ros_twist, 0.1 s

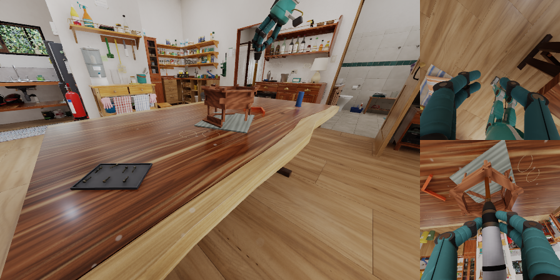R 506 -667 336, 58 3 -81, 2 100 5, 21, tips 0 -20 145, 12 17 146, -12 19 146. L 419 524 291, 0 0 -100, 55 -83 0, 33, tips 0 26 146, 12 -24 147, -12 -24 146. Base. Head -44 25. Camera 168 -64 234, 65 -63 -42, -70 -72 0

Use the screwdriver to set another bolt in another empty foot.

right_twist: {linear: {x: 0.001, y: -0.001, z: -0.011}, angular: {x: 0.00, y: 0.00, z: 0.00}}
right_gripper: {position: 0.006}
right_thumb: {thumb_x: 0.000, thumb_y: 0.000, thumb_z: 0.000}
right_index: {index_x: 0.000, index_y: 0.000, index_z: 0.000}
right_middle: {middle_x: 0.000, middle_y: 0.000, middle_z: 0.000}
left_twist: {linear: {x: 0.000, y: 0.000, z: 0.000}, angular: {x: 0.00, y: 0.00, z: 0.00}}
left_gripper: {position: 0.033}
left_thumb: {thumb_x: 0.000, thumb_y: 0.000, thumb_z: 0.000}
left_index: {index_x: 0.000, index_y: 0.000, index_z: 0.000}
left_middle: {middle_x: 0.000, middle_y: 0.000, middle_z: 0.000}
cmd_vel: {linear: {x: 0.000, y: 0.000}, angular: {z: 0.00}}
head: {pan: 0.00, tilt: 0.00}
